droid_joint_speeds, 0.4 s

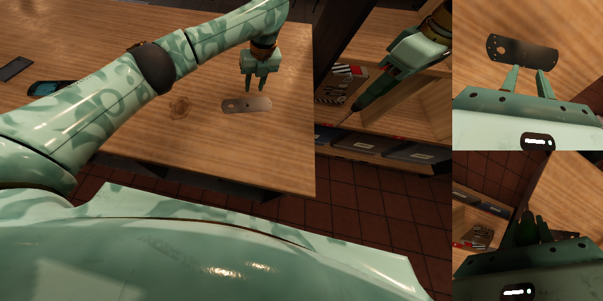R joints 135 49 -117 106 140 -99 42, 499 -254 226, 0 1 -100, -63 78 0, 35. L joints 87 1 -69 57 107 -121 -69, 603 13 96, 0 0 -100, 30 -95 0, 36. Torso joints 234. Base. Camera 171 13 485, 40 9 -91, 23 -97 0

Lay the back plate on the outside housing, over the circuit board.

[0.00, 0.00, 0.00, 0.00, 0.00, 0.00, 0.00, 0.77, -0.05, 0.00, 0.00, 0.00, -0.06, 0.05, -0.04, 0.67, 0.000, 0.000, 0.000, 0.000]
